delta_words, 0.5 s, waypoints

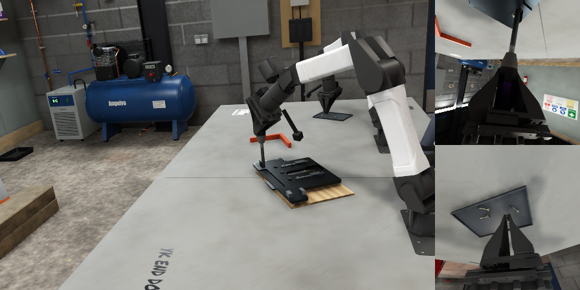R 442 516 1853, 13 99 10, -63 0 78, 6. L 95 395 1267, -48 63 61, -79 -1 -61, 30. Camera 540, -3 32 95, 100 10 0

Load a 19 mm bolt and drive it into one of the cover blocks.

R down 6 cw 3 close 4 L right 0 cw 1 close 10
